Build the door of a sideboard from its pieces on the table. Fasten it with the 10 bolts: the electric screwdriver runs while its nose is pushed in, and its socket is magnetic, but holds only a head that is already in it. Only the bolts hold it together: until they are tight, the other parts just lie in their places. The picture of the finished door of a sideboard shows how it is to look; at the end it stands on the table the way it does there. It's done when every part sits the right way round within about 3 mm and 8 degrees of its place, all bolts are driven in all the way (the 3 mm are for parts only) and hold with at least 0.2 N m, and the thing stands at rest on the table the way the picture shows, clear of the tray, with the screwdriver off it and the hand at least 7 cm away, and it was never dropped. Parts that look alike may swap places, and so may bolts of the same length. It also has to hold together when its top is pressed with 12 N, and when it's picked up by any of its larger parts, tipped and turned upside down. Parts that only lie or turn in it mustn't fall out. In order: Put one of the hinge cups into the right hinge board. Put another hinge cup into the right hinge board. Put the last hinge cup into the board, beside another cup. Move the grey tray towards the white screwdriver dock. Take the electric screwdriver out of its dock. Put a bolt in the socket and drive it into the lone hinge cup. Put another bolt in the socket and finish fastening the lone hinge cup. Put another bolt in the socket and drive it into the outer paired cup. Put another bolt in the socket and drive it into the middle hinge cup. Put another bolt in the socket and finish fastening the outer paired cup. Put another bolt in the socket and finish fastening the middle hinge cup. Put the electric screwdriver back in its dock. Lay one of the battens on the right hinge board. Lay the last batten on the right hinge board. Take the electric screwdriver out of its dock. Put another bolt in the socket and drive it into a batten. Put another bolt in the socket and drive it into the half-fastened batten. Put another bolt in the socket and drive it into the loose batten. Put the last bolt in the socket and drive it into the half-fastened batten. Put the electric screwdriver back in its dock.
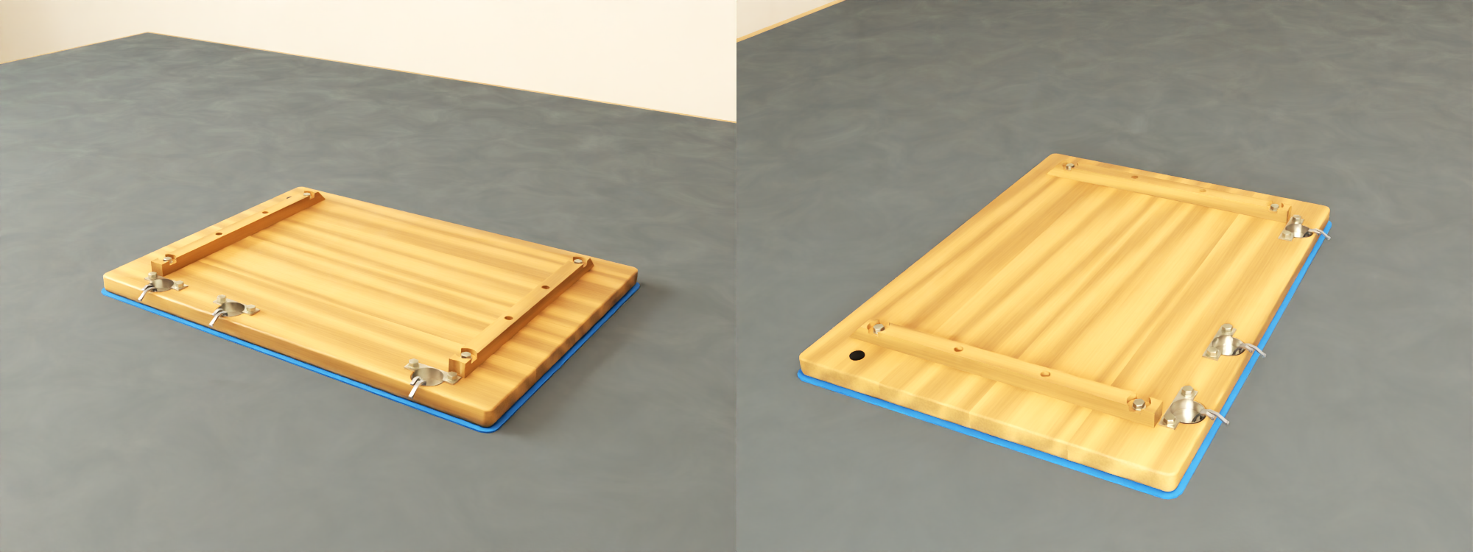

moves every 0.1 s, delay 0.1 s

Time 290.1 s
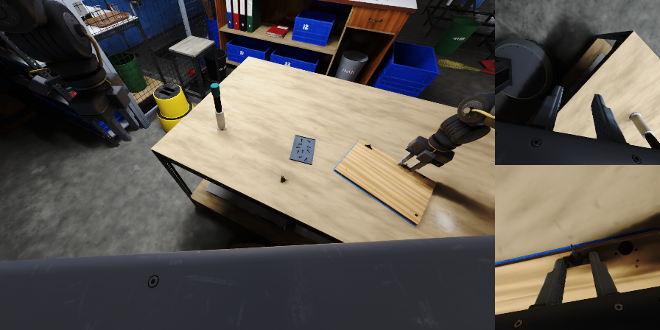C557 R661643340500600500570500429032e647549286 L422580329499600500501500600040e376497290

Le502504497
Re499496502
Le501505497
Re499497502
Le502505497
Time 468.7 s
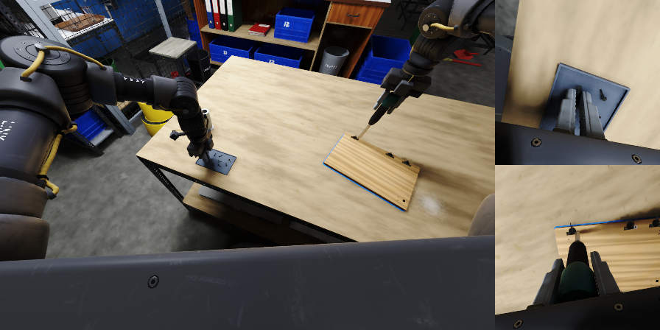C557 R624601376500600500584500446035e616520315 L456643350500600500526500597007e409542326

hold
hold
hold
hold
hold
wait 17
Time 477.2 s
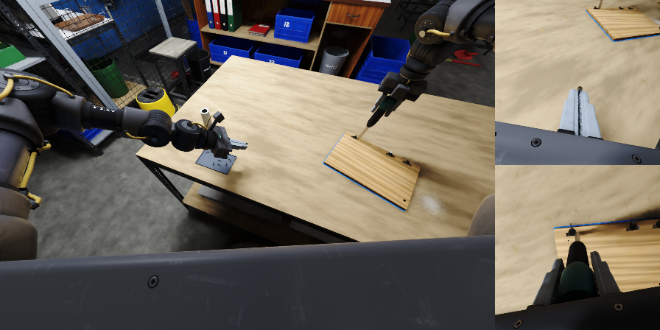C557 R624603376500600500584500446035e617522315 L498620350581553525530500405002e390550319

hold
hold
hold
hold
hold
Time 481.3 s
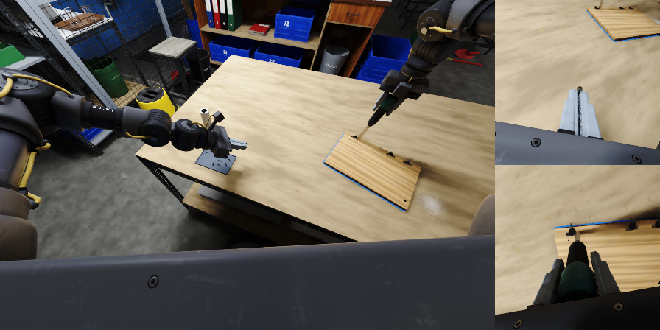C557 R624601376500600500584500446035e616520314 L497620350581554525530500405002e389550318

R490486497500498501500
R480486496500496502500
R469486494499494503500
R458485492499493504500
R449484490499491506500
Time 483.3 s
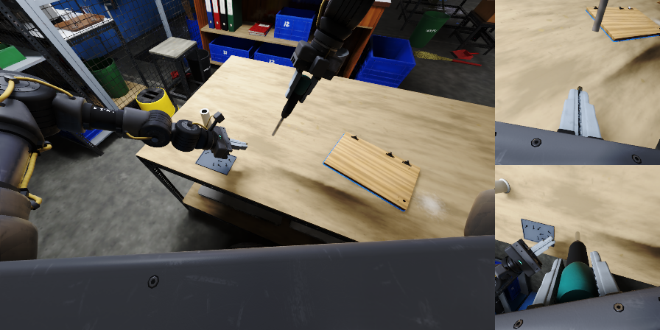C557 R529575358467594490594533500035e596505319 L498621350581554525530500405002e389551318

R460494493501493505500
R472500495501496504500
R483504497
R492504498500499502500
R497503499
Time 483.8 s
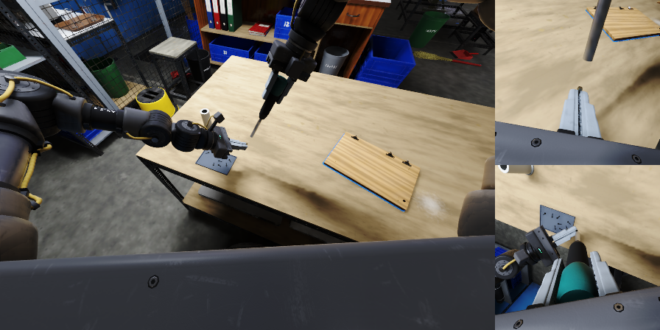C557 R516575356463592489592538507035e591507322 L498621350581554525530500405002e389551318

hold
R500500499
hold
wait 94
R500500500
R498503499
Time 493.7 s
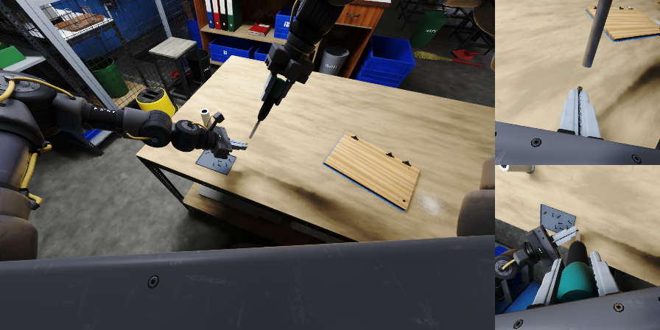C557 R515576356463592488592538507035e590508322 L498621350581554525530500405002e389551318

R497507498
R495511498
R494512498
R495511498
R497507498
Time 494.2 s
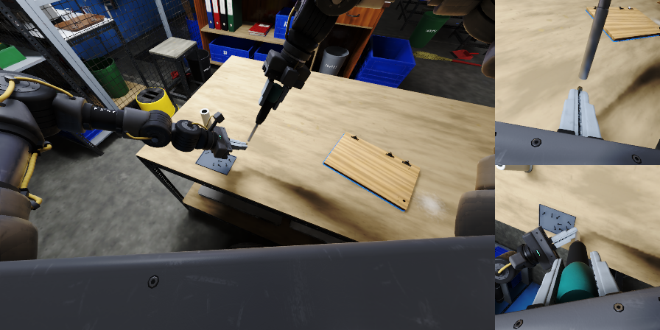C557 R514581355463592488592538507035e590511324 L498621350581554525530500405002e389551318

R498504499
R499502499
R499501500
hold
R500500500
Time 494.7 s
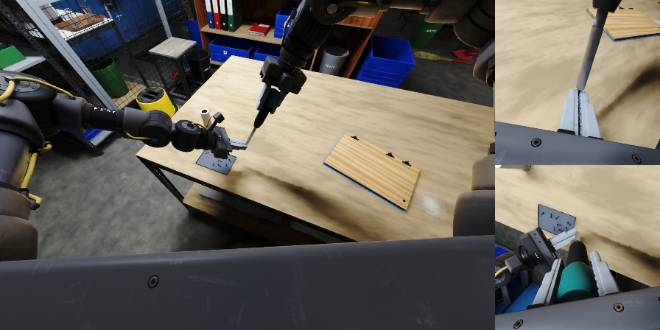C557 R512583355463592488592538507035e589512325 L498621350580554525530500405002e389551318

R500499499
hold
R499499499
R499499500
R499500501502496501500
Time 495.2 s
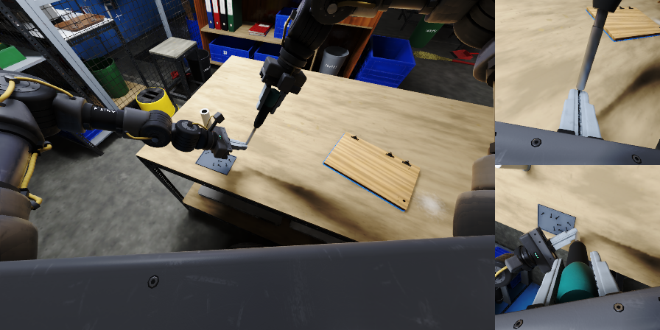C557 R512583355463592488592538507035e589512325 L497621350580554525530500405002e389551318

R500500500506486502500
R501500499509479503500
R500499499511475504500
R500499499511475503500
R499498500511475503500
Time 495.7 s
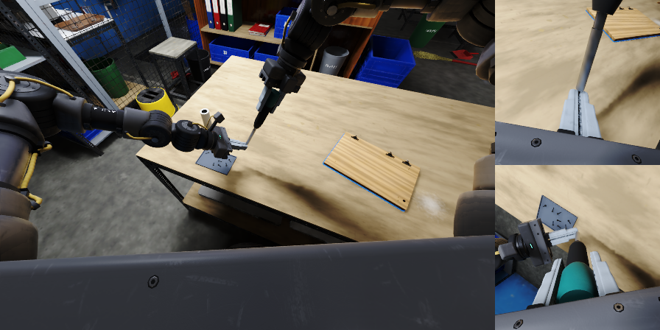C557 R512583355462592488586539533035e589511324 L498621350581553525530500405002e389551318

R499499500510475503500
R500499500510475503500
R501499500511475504500
R501499499511475504500
R500498499511475503500
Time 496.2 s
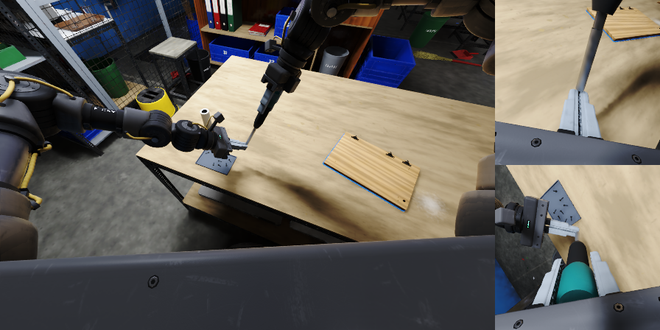C557 R512584355462592488559534573035e589509323 L498621350581553526530500405001e389551318

R499498500511475503500
R499498500510475503500
R500499500510475503500
R500499500509480503500
R501499500505489502500
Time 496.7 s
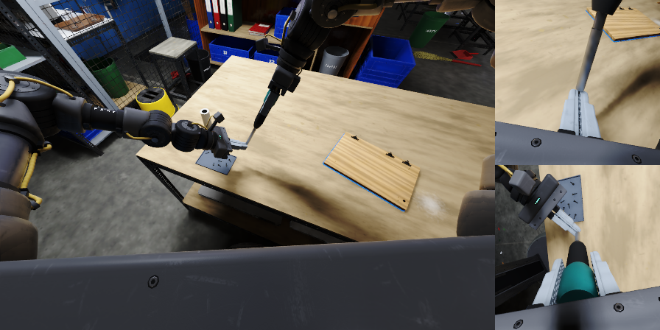C557 R512583355463592488516519597035e588506322 L498621350581553526530500405001e389551318

hold
hold
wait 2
R500498500501500500500
hold
hold
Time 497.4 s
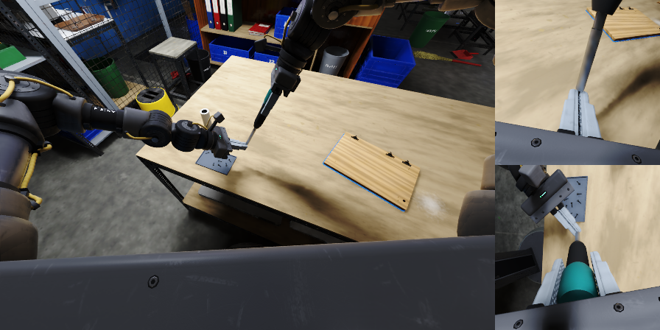C557 R512583355462592488510517598035e588506322 L498621350581553525530500405002e389551318

R500499500
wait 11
L500500499500500500514
L500500499500500500508
hold
hold
hold
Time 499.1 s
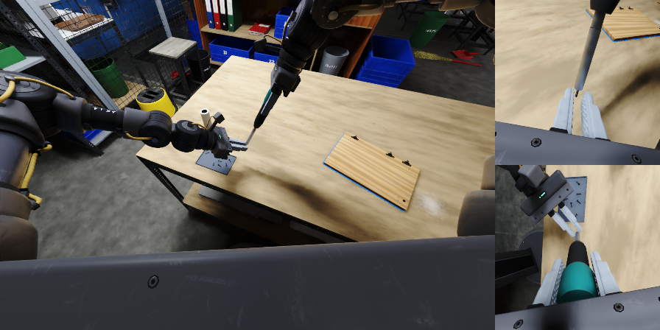C557 R512583355462592489510516598035e588506322 L498621350581554525530500405009e389551318

hold
R500498499 L499499500
R501497500 L498498500
R502494500 L496497499
R503492500 L494495498
R506491501499501500500 L492495497498499500503
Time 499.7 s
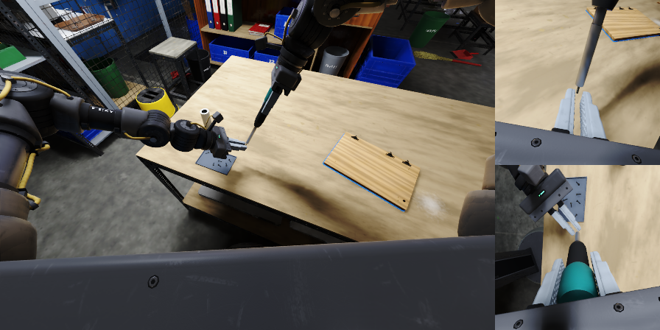C557 R513582355462592489510516598035e588505322 L497620350581554525530500405009e388551318

R511491502498504499500e503492495 L491496497494496501503
R519493505497508497500 L491499497487491502496
R528495507496513496500 L490503498478485503500
R538499509495519494500 L489506499470478504500
R547502511493524493500 L488508500464471506500
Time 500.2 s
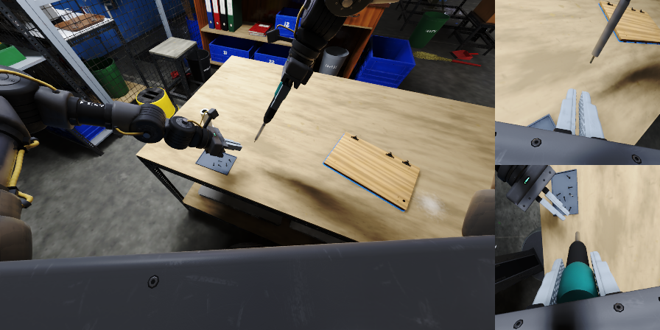C557 R522579357465593489524520595035e591502319 L492620349575561525545480413006e387547317

R552505512493526492500 L487509499461466507500e519477508
R554506512493527492500 L486510499462462508500
R553505512493528492500 L485510499464459509500
R552504512494529492500 L486509498467457510500
R553504512495529491500e513499495 L486510498469455511500e530485511
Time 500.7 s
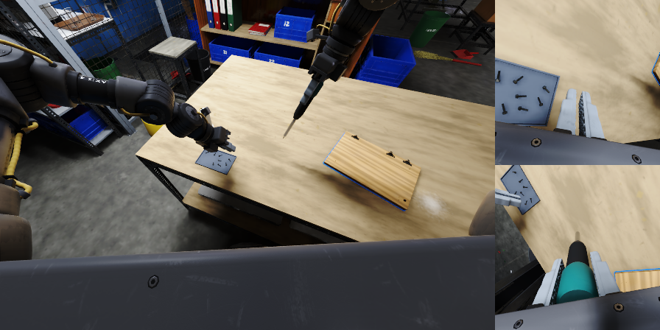C557 R550581364474596492570524567035e602503315 L484624348549586517587452490006e397535321

R553505512495529492500 L486510498472454512500
R553505512496529492500 L486510498476453513500
R554506512496529492500 L486511498479451514500
R554505512497529493500 L487511498482451514500e535499509
R554505512497529493500 L487512498486454514500
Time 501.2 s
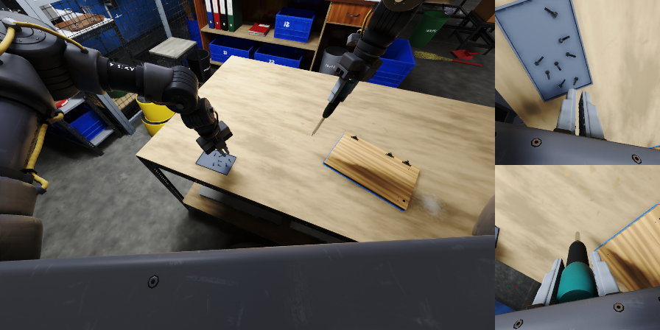C557 R574585369484599495595517527035e607505314 L477630348521597508572479567006e409533325

R554505513498529493500 L489512498490460513500
R553504513499529493500 L492512498493469511500
R552504513499529493500 L494510499496479507500
R552504512500529493500 L496508499498489504500
R548506511500527494500 L498505499499496502500
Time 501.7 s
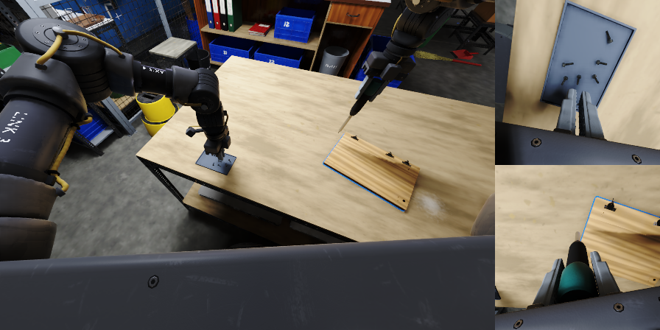C557 R601588376493600498597506476035e609510314 L473635347501600500526499596006e421537328

R541507509501523495500
R532510507501518496500 L500500500
R520511505501512497500
R510511503500506498500
R504508501
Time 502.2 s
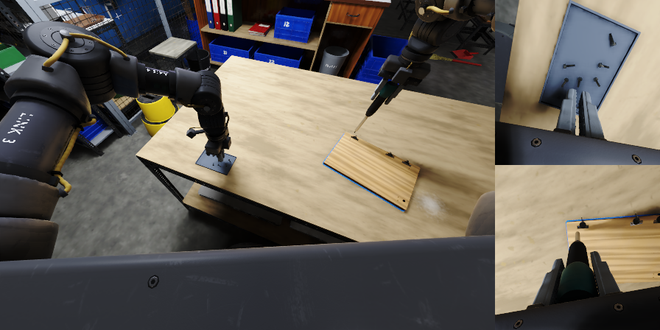C557 R618593379499600500584501446035e609516317 L473636347499600500525500597006e423538328

R501506500
R500503500
R499501499 L500500499
hold
R499499499
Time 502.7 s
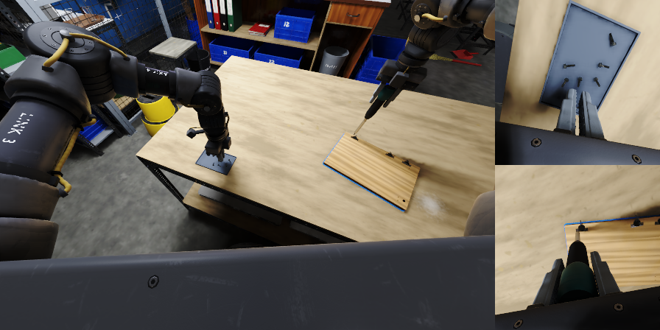C557 R619596380500600500584500446035e609519318 L473636347500600500525500597006e423538328

hold
R500499500
hold
hold
hold
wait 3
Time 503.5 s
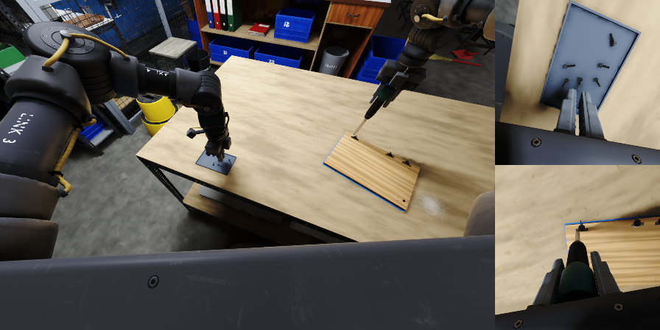C557 R619596380500600500584500446035e610519318 L473636347500600500525500597006e423538328

hold
hold
hold
hold
hold
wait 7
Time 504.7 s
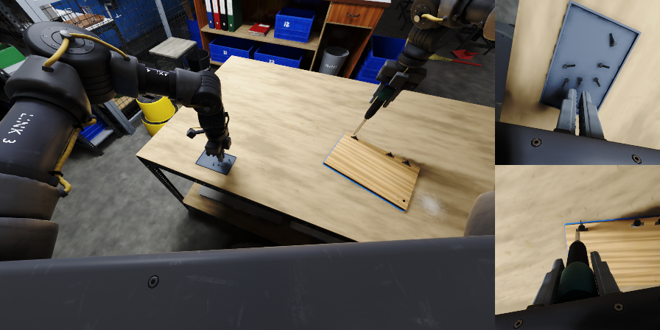C557 R619596380500600500584500446035e610519318 L473636347500600500525500597006e423538328

hold
hold
hold
hold
hold
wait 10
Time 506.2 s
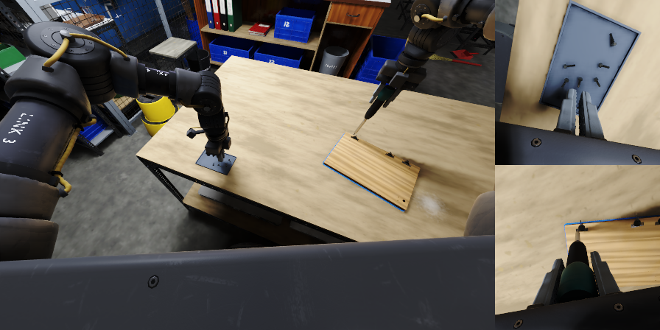C557 R619596380500600500584500446035e610519318 L473636347500600500525500597006e423538328

hold
hold
hold
hold
hold
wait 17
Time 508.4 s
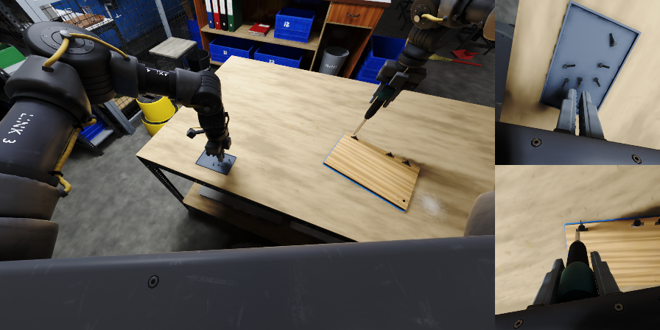C557 R619596380500600500584500446035e610519318 L473636347500600500525500597006e423538328

hold
hold
hold
hold
hold
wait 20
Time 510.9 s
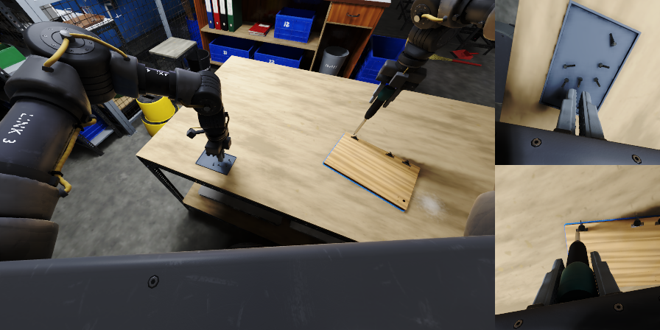C557 R619596380500600500584500446035e610519318 L473636347500600500525500597006e423538328

hold
hold
R500502500 L499503500
R500505501 L498507500
R500507501 L497510501500499500500
R500506500 L498510501
